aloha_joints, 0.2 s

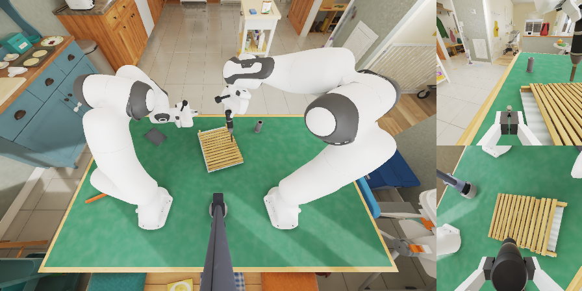R joints 18 5 9 119 27 77 -99, 461 -60 1050, -47 27 -84, 82 48 -31, 36. L joints 19 27 -15 130 108 81 25, 587 151 918, 26 -96 -14, -97 -26 0, 2. Head 0 60. Camera -93 0 1656, 50 0 -87, 0 -100 0
[0.324, 0.464, -0.262, 2.277, 1.879, 1.409, 0.434, 0.02, 0.322, 0.087, 0.155, 2.074, 0.467, 1.344, -1.734, 0.45, -0.001, 1.048]

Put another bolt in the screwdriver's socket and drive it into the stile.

[0.324, 0.464, -0.262, 2.277, 1.879, 1.409, 0.433, 0.00, 0.341, 0.139, 0.176, 1.939, 0.471, 1.350, -1.689, 0.33, -0.002, 1.049]
